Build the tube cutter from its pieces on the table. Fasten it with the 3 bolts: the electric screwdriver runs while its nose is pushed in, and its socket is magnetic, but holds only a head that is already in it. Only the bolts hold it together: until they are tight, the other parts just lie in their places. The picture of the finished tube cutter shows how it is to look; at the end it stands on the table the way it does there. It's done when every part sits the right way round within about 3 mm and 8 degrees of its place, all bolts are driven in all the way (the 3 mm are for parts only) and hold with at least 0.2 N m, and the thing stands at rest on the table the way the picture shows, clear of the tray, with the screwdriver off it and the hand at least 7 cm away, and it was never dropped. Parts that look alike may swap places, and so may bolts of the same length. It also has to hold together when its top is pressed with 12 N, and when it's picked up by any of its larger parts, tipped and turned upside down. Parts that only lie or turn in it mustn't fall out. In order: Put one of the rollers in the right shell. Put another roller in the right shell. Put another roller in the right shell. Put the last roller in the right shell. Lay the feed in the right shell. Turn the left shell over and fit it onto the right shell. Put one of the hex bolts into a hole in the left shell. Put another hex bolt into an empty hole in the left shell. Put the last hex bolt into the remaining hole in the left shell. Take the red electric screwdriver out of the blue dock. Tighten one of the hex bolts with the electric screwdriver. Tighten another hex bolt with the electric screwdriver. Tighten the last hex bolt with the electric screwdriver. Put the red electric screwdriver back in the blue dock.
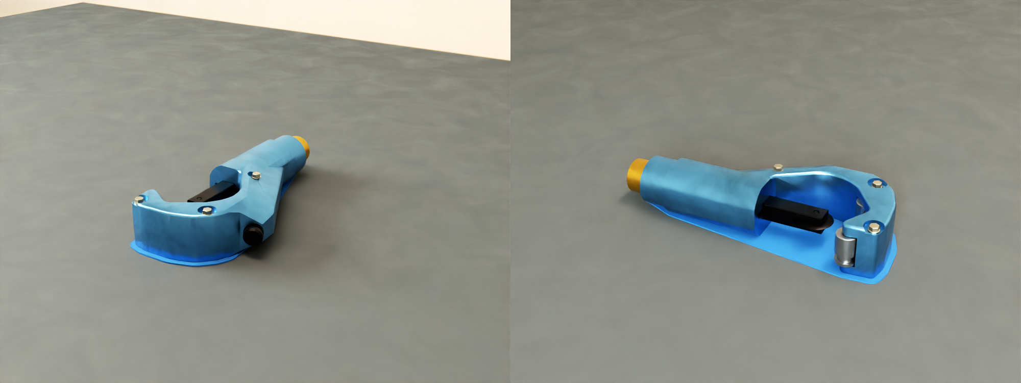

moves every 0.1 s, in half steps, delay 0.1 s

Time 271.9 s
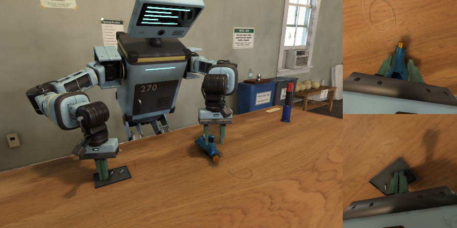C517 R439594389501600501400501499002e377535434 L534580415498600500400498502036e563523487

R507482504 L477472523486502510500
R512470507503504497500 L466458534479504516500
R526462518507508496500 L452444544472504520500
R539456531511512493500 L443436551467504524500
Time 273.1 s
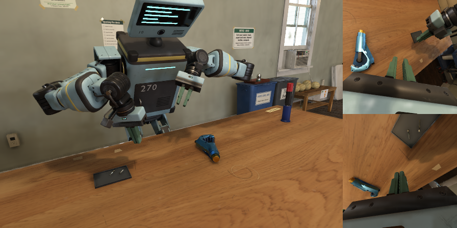C517 R467572412519595526405511531002e388534428 L505547441460575447408466521016e591525508

R570454558525520491500 L490488509
R567456554525518493500
R569458554525518493500
R569462554526518495500
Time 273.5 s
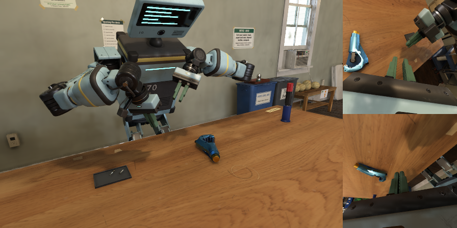C517 R482562425529587539412509546002e396535426 L502544443457571444410464524016e592526508

R564464551524516496500
R555466543522514496500
R538474531516510498500 L500500500498500501500
R519486518508506498500
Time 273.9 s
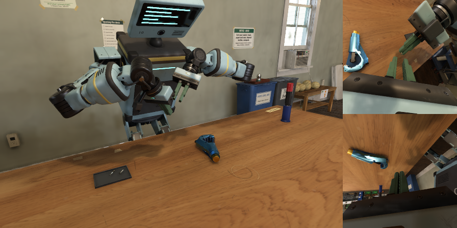C517 R496554436537579549418502558002e405536424 L502544443457571445410464524016e592526508

R506494507 L500500500500500500500
R501498502502500499500
R500500500
hold
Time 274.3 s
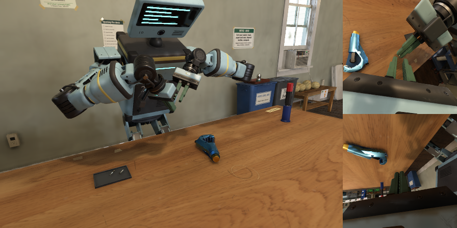C517 R498552438539576551420501560002e407537424 L502544443457571444410464524016e592526509

hold
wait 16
L499502498
L496504495
L495508491
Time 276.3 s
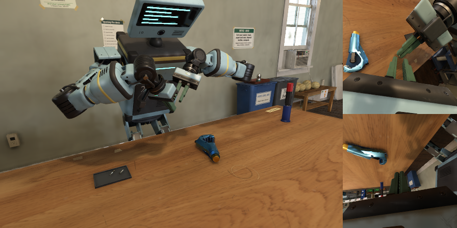C517 R498552438539576552420500560002e407537424 L502544443457571444410464524016e592526508

L493512489
L494514491
L492512494
L494510493
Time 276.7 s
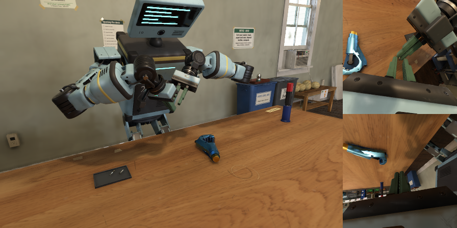C517 R498552438539576552420500560002e407537424 L501546441457571444410464524016e590528507

L494510493
L496508495
hold
hold
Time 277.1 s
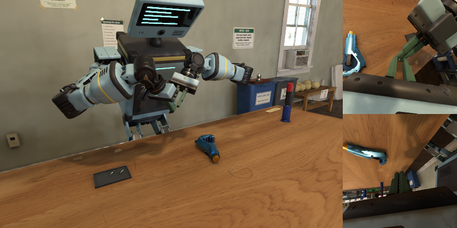C517 R498552438539576552420500560002e407537424 L500548440457571444410464524016e589529506

L500500500500500500484
hold
hold
hold
hold
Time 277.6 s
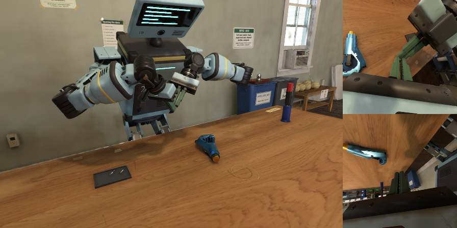C517 R498552438539576552420500560002e407537424 L500549440457571444410464524006e589529506

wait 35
R500500500500502500514
R500500500500502500510
hold
hold
R499498498
R499496496
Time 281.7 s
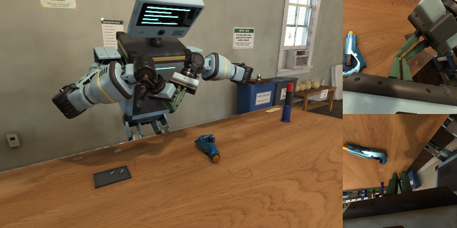C517 R498552438539576551420500561012e406537424 L500549440457571444410464524006e589529506

R496488493
R490478486
R482472480498498501500 L504504501503500497500
R475476476496498501500 L516514504507500494500
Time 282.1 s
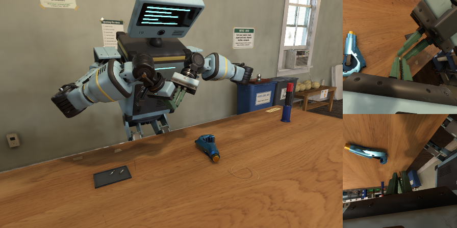C517 R497549436539576551420500560012e406536424 L500549440457571444410464524006e589529506

R469490471492498502500e479480499 L533528508513502488500
R461508463489496505500 L556544509522502482500
R451526455484494509500 L574554513530502473500
R441542450480492510500 L584566519537504469500
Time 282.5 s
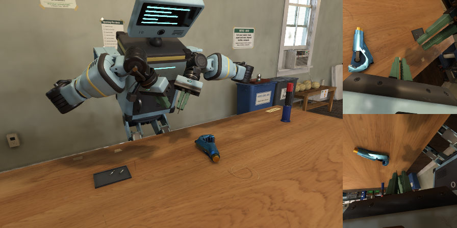C517 R491547430537580548419502559012e402532424 L507554441463579452407470521006e591527508

R435552445476492511500 L589566521539506467500
R432558442475490513500 L587564522537506469500e502482499
R430558440473490514500 L584558519535504470500
R431556444475490513500 L576554514534504472500
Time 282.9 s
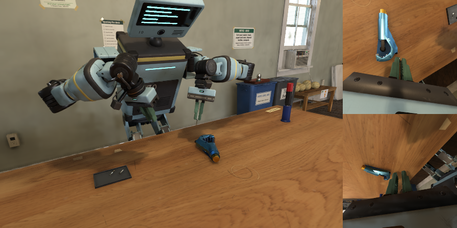C517 R477558418528589536415505553012e394531426 L525568445482596477403486519006e592524509

R430556449477490515500 L563546512529504478500
R430554449477490515500 L544532509521502484500
R429552447475490515500 L524518506512502491500
R429550447475488515500
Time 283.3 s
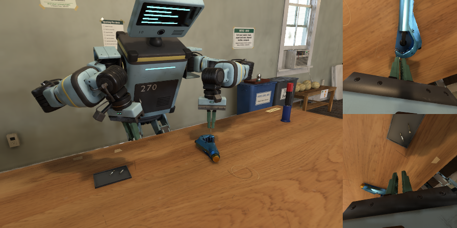C517 R462570406516596521411505545012e386532429 L539578448498600498402498520006e591524507

R434546448479490514500e470494512
R442544454481492514500 L500500500
R453534463482492511500
R468522475488494508500
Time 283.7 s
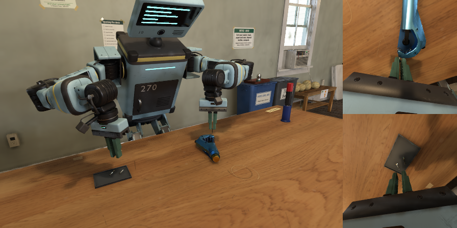C517 R448580395505600506407502538012e380531431 L540579449499600500402499520006e591524507

R482512486
R494506493
R499502498498500501500
hold
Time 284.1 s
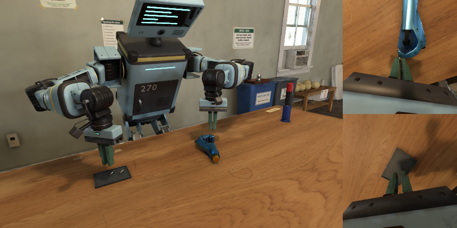C517 R443583392501600500406501535012e378532433 L540579448499600500402499520006e591524507

hold
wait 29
L500502500499500498500
L500506500
L500510500
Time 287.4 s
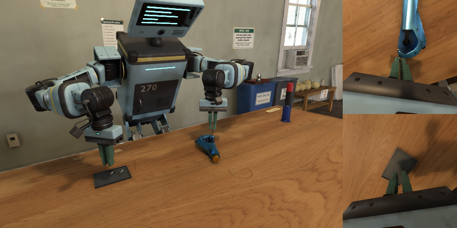C517 R443583392501600500406501535012e378532433 L540579448499600500402499520006e591524507

L500512500
L502512499
L502508499501500498500
L500506500
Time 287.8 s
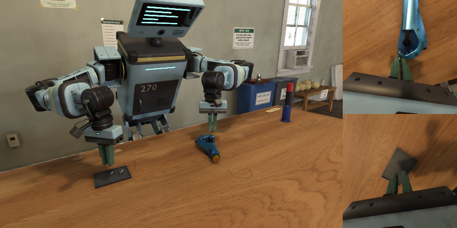C517 R443583392501600500406501535012e378532433 L540581448500600500402500520006e590525507

L500500500500500500500
hold
hold
hold
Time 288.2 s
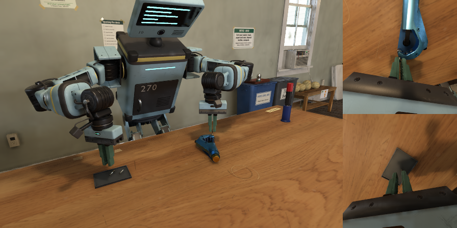C517 R443583392501600500406501535012e378532433 L540582448500600501402500520006e590525507

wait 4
L502502499
L502502501
L502504501
hold
hold
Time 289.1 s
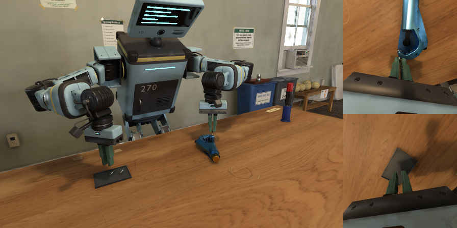C517 R443583392501600500406501535012e378532433 L540582449500600500402500521006e590525507

hold
hold
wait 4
Le496520501
L500502500
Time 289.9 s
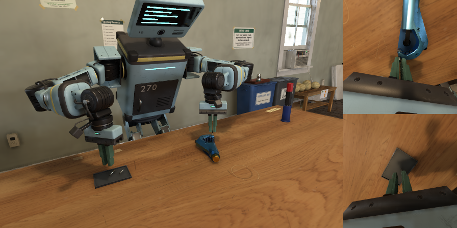C517 R443583392501600500406501535012e378532433 L540582449500600500402500520006e590525507

hold
L500502500
L500502500
hold
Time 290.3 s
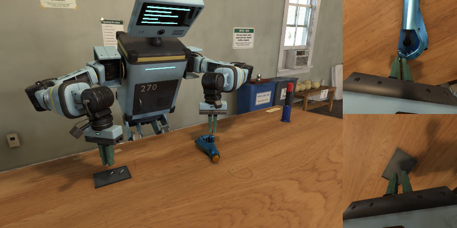C517 R443583392501600500406501535012e378532433 L540582449500600500402500520006e590528507

L500502500
L501504502
hold
L502502501
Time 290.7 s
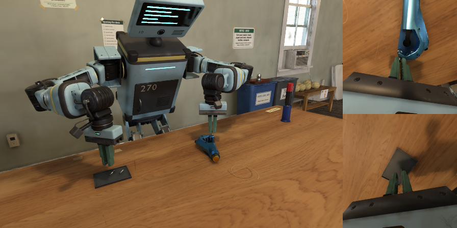C517 R443583392501600500406501535012e378532433 L540583449500600500402500520006e590528507

L502504501
hold
L501504502
L500502500
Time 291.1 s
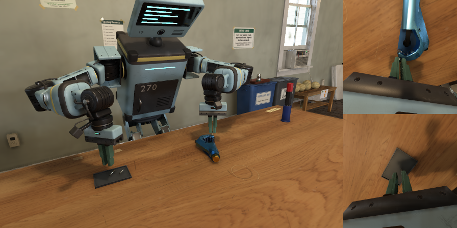C517 R443583392501600500406501535012e378532433 L540583449500600500402500521006e590528507

hold
hold
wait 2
Le497524503
hold
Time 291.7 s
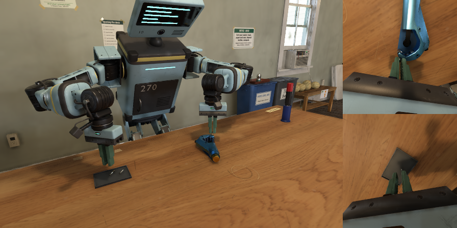C517 R443583392501600500406501535012e378532433 L540584449500600500402500520006e590529507

L501506502
L501508502
L500510500
L500508500
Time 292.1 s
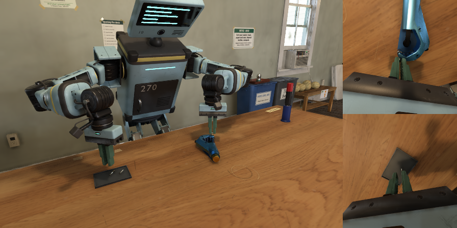C517 R443583392501600500406501535012e378532433 L540584449500600500402500520006e589532508

hold
hold
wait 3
L501502502500500500514
L501502502500500500506
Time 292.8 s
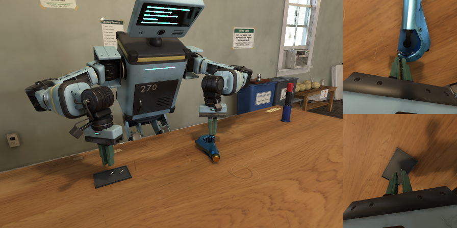C517 R443583392501600500406501535012e378532433 L540585449500600500402500520006e589532508

hold
hold
L499498498
L499494498
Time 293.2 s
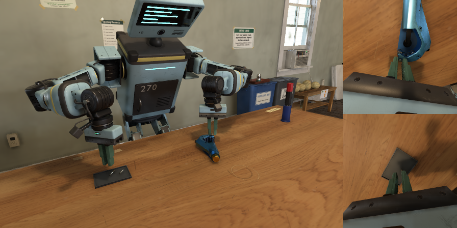C517 R443583392501600500406501535012e378532433 L540586449500600500402500520012e589533508

L500486500
L500476500
L500468500
L498466501
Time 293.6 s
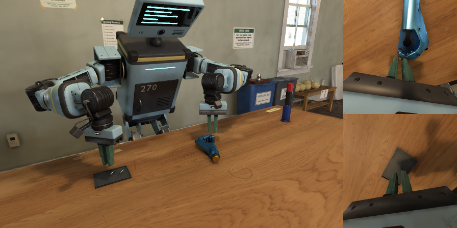C517 R443583392501600500406501535012e378532433 L540582449500600500402500520012e589531507

L500470500
L500476500
L500484500
L500492500
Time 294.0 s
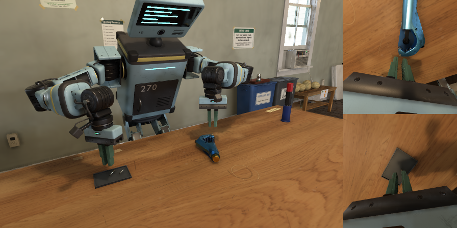C517 R443583392501600500406501535012e378532433 L540576449500600500402500520012e590528507

hold
hold
L500500500
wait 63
R500502500
R501506502
R499512502
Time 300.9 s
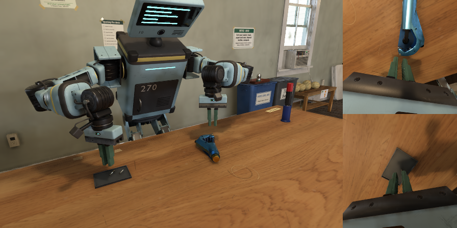C517 R443584392501600500406501535012e378532433 L540575449500600500402500520012e590528507

R497522505
R498528507
R500530506
R499526504
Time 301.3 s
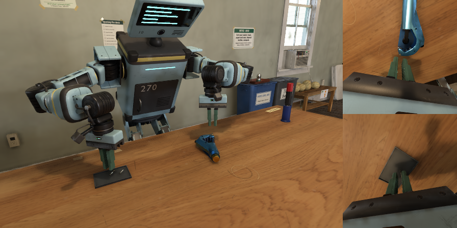C517 R443588393501600500406501535012e377533433 L540575449500600500402500520012e590528507

R501524504
R502518501
R500514500
R500512500
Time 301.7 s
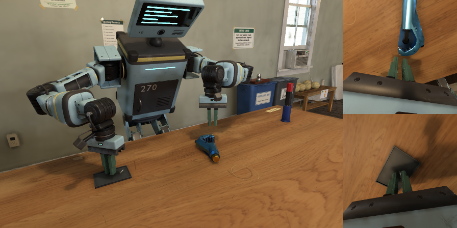C517 R443593393501600500406501535012e377535434 L540575449500600500402500520012e590528507

R500508500501500502500
R500504500
hold
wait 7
R500502500500500500488
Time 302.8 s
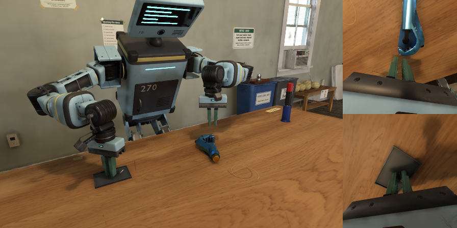C517 R443594394500600500406500535012e378536434 L540575449500600500402500520012e590528507

hold
hold
hold
hold
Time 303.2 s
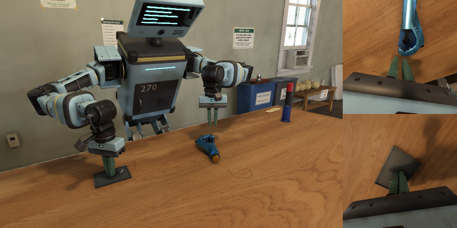C517 R443594394501600500406501535002e378536434 L540575449500600500402500520012e590528507

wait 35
L500500500500500500504
R499496498 L494494500497500503500
R499490498 L483486498491498506500
R503480503501500498500 L465472495483498513500
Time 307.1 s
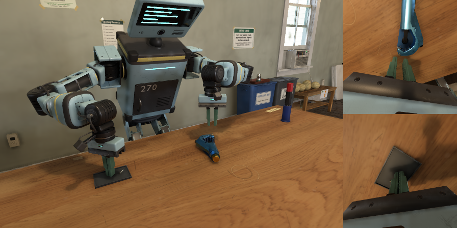C517 R443594393500600500406500535002e378536434 L539574449499600498402499520016e590528507

R509472510503502497500 L446458492476496519500
R524464520507504496500 L426442489468496525500
R539460531512504492500 L414432488463496531500
R556456545518508489500 L412428489461496533500
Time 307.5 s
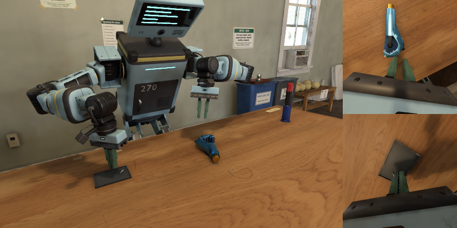C517 R447587397503600504407502537002e378534433 L526564447484596478403488519016e591528508

R571450555521510486500e527496484 L412428489460496536500
R581448563522512483500 L418434487463496533500
R582446567525512485500 L428444488469496529500
R576450566525510485500 L448458491477498521500
